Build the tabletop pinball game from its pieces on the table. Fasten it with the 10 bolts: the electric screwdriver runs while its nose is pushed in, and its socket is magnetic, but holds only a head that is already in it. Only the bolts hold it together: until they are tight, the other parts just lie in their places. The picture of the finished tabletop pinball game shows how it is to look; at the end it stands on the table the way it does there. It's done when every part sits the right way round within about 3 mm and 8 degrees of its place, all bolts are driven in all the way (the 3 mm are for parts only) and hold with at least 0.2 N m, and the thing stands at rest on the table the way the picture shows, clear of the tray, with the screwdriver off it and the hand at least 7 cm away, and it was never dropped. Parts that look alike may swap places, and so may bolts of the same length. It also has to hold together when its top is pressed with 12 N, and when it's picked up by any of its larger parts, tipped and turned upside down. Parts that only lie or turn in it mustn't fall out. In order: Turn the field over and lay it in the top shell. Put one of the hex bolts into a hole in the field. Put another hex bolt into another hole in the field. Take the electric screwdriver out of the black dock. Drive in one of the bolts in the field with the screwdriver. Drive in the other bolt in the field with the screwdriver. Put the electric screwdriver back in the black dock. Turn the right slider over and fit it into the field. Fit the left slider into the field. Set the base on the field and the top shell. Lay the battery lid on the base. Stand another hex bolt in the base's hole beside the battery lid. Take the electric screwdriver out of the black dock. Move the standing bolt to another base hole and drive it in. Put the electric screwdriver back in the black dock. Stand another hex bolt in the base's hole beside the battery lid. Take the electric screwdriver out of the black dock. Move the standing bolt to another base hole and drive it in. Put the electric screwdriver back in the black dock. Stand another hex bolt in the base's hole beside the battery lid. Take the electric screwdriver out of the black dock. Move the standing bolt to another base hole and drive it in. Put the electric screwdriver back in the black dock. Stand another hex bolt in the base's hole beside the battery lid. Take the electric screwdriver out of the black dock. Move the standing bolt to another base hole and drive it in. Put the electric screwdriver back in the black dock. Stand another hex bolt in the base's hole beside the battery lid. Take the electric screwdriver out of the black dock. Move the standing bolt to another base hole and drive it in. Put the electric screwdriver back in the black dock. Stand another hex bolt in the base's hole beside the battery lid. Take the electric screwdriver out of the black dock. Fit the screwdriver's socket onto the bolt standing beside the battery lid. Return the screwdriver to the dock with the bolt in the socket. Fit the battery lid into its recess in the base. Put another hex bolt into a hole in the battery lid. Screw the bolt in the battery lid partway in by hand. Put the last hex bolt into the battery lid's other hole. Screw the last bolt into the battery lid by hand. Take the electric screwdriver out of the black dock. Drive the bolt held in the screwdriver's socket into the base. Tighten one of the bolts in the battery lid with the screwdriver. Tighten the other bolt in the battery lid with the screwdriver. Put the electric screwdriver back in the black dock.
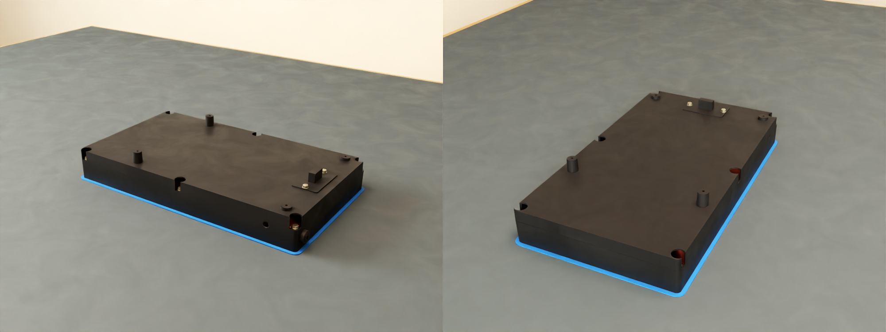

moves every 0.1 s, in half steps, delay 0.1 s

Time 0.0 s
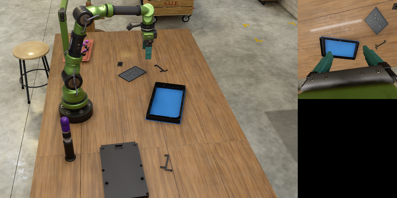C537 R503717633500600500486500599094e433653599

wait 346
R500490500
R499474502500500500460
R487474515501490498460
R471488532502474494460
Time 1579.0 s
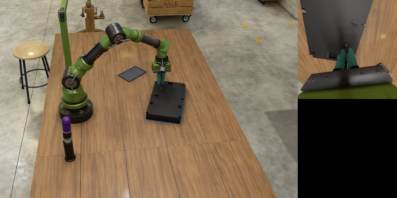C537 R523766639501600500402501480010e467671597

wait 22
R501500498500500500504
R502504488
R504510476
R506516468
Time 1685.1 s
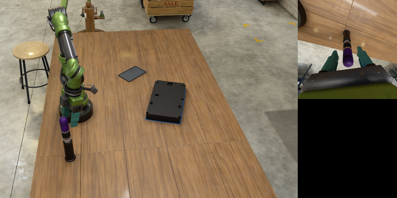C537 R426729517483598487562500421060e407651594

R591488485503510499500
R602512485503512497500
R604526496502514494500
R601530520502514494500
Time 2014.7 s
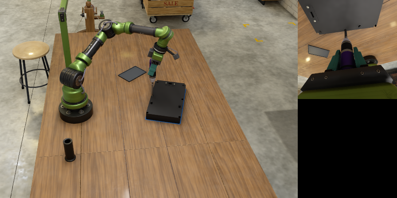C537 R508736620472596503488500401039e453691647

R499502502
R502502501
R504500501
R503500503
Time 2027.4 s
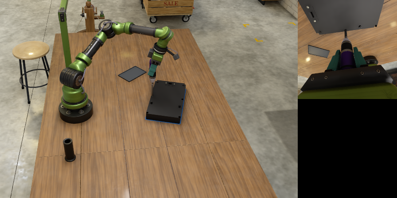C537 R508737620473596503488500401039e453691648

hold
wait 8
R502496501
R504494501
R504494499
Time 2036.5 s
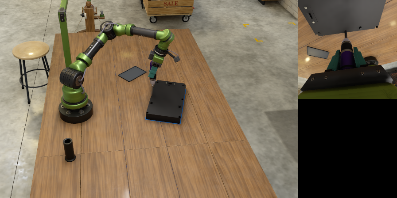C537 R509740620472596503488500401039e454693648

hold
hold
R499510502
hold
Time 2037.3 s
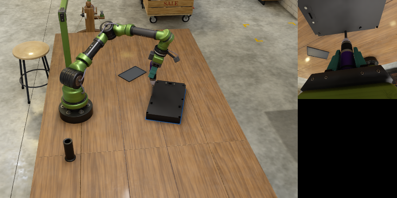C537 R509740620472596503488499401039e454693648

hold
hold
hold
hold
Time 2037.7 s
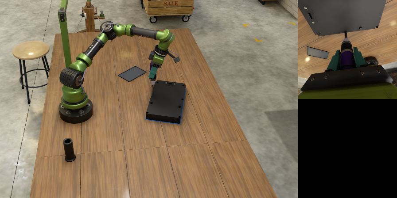C537 R509740620471596503488500401039e455693648

hold
hold
hold
hold
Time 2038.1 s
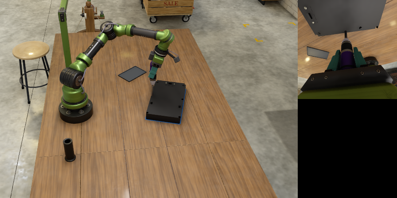C537 R509740620471596503488500401039e455693648

hold
hold
hold
hold
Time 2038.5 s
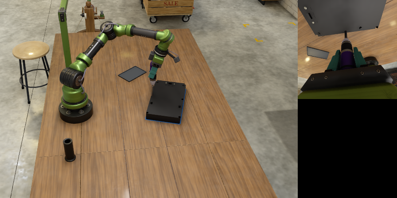C537 R509740620471596503488500401039e455693648

hold
hold
hold
hold
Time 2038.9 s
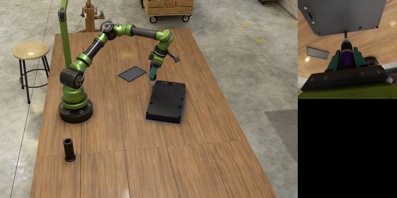C537 R509740620471596503489500401039e455693648

hold
hold
hold
hold
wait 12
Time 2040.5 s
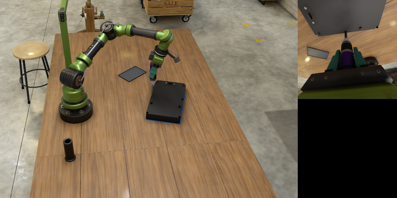C537 R509740620472596503488500401039e455693648

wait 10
R500506500
R497500501501500496500
R496498501499500496500
R497498501
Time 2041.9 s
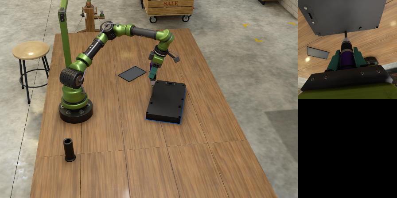C537 R509740620472596503488500401039e454693648

hold
R498500499
R499498497
R501498498
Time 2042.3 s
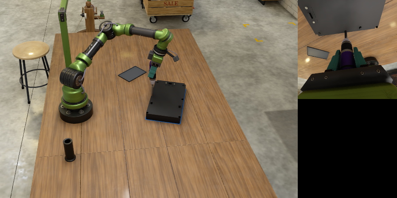C537 R509739620473596503488500401039e453693649

R503498499
R502496501
R501496503
R499496502
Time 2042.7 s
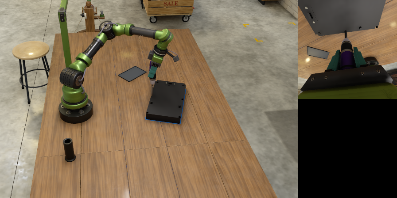C537 R509739620473596503488500401039e453693649

hold
R501496498
hold
R503494499
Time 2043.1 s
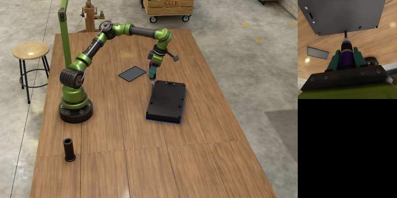C537 R509739620473596503488500401039e453693649

R502494501
R501494503
R499496502
R497496501
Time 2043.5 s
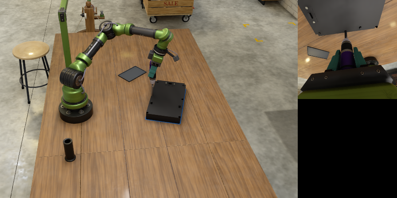C537 R509739620473596503488499401039e453693649

R498496499
R503496499
hold
R502498501
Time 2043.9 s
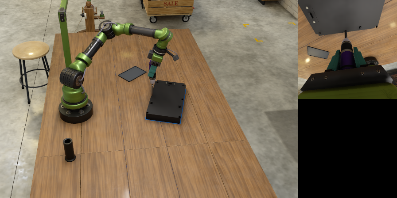C537 R509739620473596503488499401039e453692649

R502496501
R502494501501500498500
R500494500
hold
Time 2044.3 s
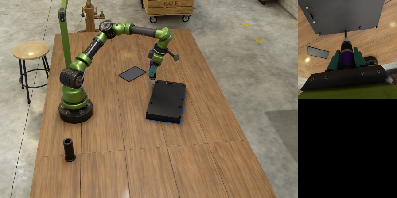C537 R509738620473596503488499401039e453692648

hold
hold
hold
hold
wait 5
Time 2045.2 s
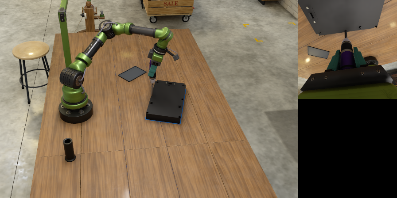C537 R509738620473596503488499401039e453692648

hold
hold
hold
hold
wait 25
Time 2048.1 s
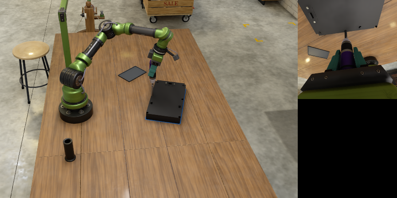C537 R509738620473596503488499401039e453692648

hold
hold
hold
hold
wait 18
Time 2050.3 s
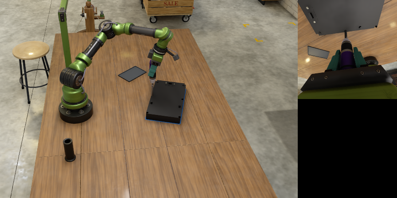C537 R509738620473596503488499401039e453692648

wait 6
R500496500
R500486500
R502472501501498498500
R510466509501486498500
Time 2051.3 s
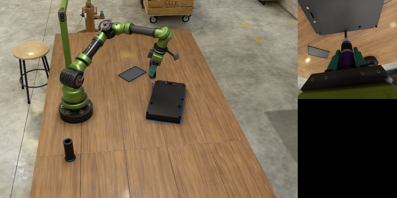C537 R509737620474596503488500401039e453691648

R519466521500472500500
R529476535499460502500
R536486543500450500500
R539492548502444501500
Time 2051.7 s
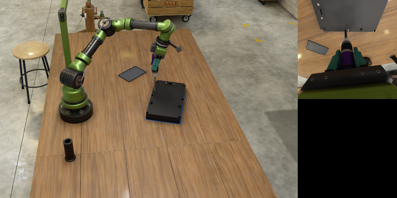C537 R512730625473596498507499400039e453686644

R541496547502444501500
R542498545501444498500
R542498545501446498500
R537498541500450500500
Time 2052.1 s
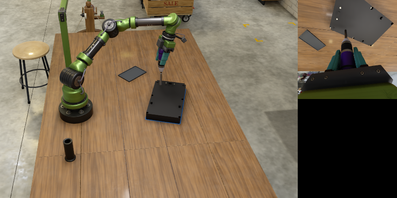C537 R521729635477596487548500412039e458687641

R533500536500456500500
R527502532503464499500
R521504526502472501500
R512510516500482500500
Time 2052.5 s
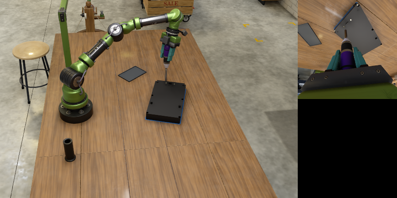C537 R528730643482596480574500433039e465691637

R504516506500492500500
R501514503
hold
hold
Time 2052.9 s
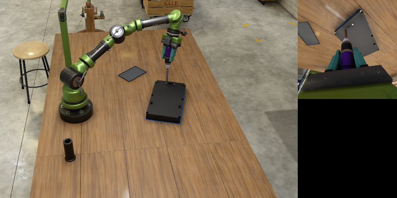C537 R530733645484596479580500440039e466693637

hold
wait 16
R498500499
R496502499498498499500
R496502499
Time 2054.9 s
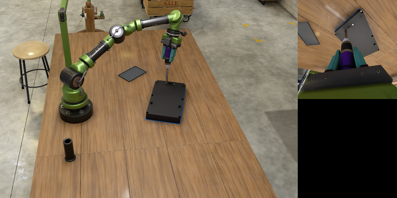C537 R530733645484596479580500440039e466693638

R498502499497500501500
R501502498
hold
hold
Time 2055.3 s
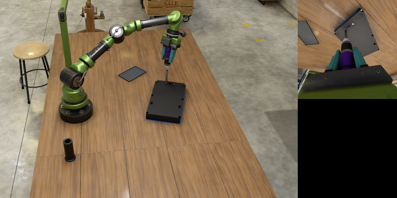C537 R530734645483596477580500440039e466693638

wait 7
R499500502
R499504502
R502504501
hold
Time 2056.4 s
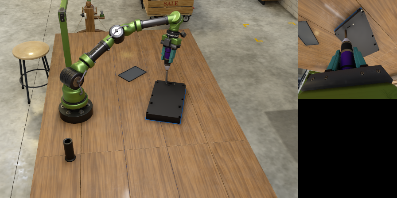C537 R530735645483596478580500440039e465693639

R500500500
R499500502
R497498501
R496496499
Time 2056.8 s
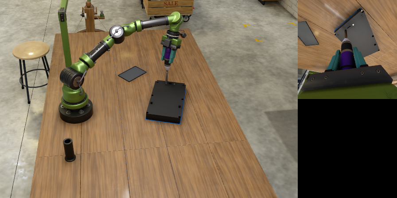C537 R530735646483596477580500440039e466694639

R497496497
R499496496
R501496496500500500500
R503496499
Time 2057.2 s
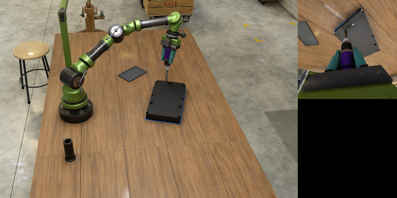C537 R530735645484596478580500440039e465693639

R504496501
R503498503
R501498504
R496498505
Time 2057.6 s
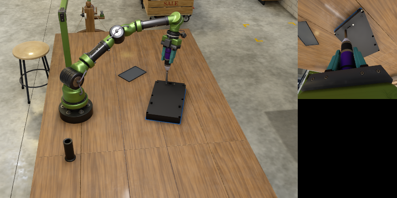C537 R530735645483596478580500440039e466694639

R495498503
R496498499
R499498497
R499498496
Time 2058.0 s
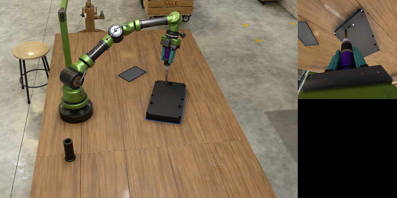C537 R529735645484596478580499440039e464693640

R503498497
R507498498
R506498502
R503498505
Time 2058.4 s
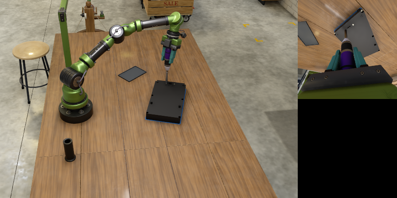C537 R530735645483596478580501440039e465693639

R498498506
R494498504
R493498502
R494498498
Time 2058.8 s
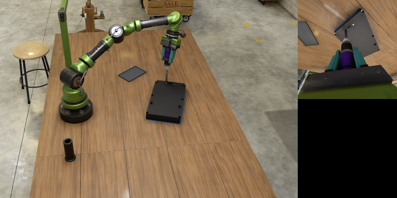C537 R529735646484596477580499440039e465693639

R497498495
R502498494
R503498499
R503498503
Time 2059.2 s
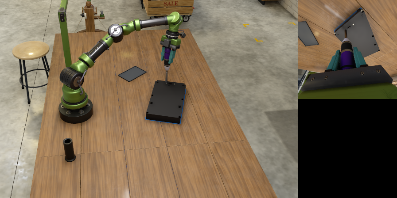C537 R529735645484596478580500440039e464692640

R501500504
R499502504
R497504501
R500506500
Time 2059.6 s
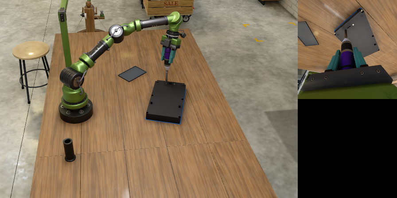C537 R529735646484596477580499440039e465693639

hold
R502506501
R501506503
R499508502
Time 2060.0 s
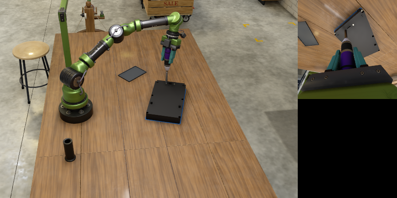C537 R530736645484596477580499440039e465693639

hold
R500506500
R500508500
hold
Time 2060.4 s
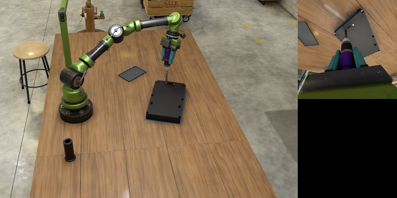C537 R529736645484596477580499440039e465693640

hold
hold
hold
hold
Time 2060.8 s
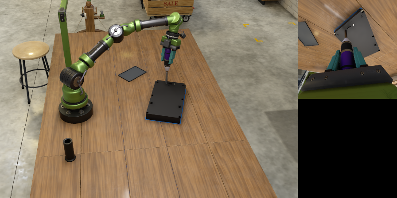C537 R529736645484596477580499440039e464693640

hold
hold
hold
hold
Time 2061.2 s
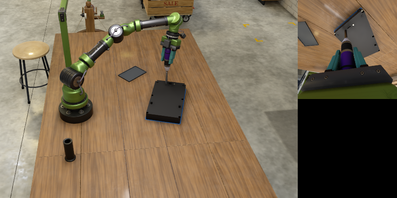C537 R529736645484596478580499440039e464693640

hold
hold
hold
hold
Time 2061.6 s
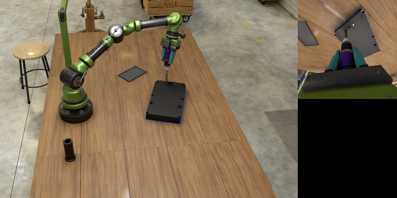C537 R529736645484596477580499440039e464693640

hold
hold
R502506501
hold
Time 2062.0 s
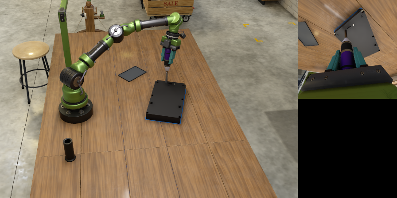C537 R529736645484596477580499440039e464693640

R500508500
hold
hold
R503506499
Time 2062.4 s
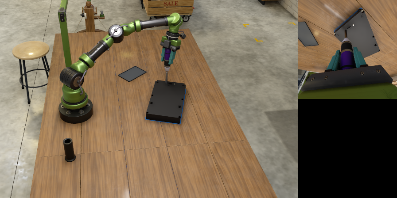C537 R530737645484596478580499440039e464693640

hold
R500506500
hold
hold
